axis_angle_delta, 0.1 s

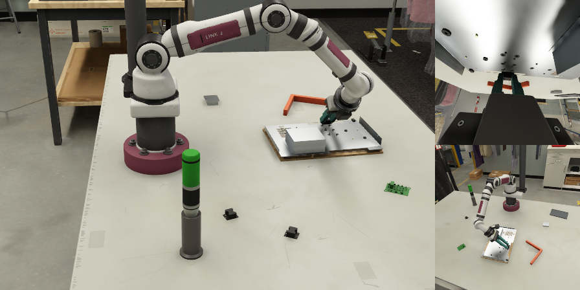R 495 127 800, -5 70 -71, -100 -8 0, 17. Camera 1 -1324 1496, 11 88 -47, 99 -11 2

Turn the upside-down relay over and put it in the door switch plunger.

position: 0.0 0.0 -0.6; rotation: 0.55 -0.39 -0.74 0.3; gripper: 1.0
